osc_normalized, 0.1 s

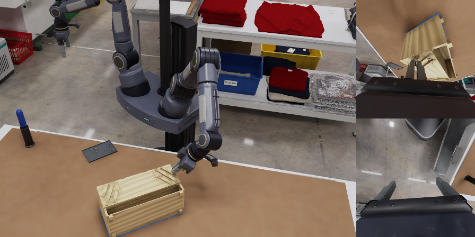R 235 -487 312, 0 0 -100, 71 71 0, 110. L 405 455 175, 26 -51 -82, 88 47 -1, 6. Base. Camera 1134 1082 1186, -60 -51 -62, -66 75 2

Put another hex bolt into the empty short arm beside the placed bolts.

[0.000, 0.000, 0.000, 0.000, 0.000, 0.000, -1.00, 0.001, -0.001, -0.015, 0.000, 0.000, 0.000, 1.00, 0.000, 0.000, 0.000]
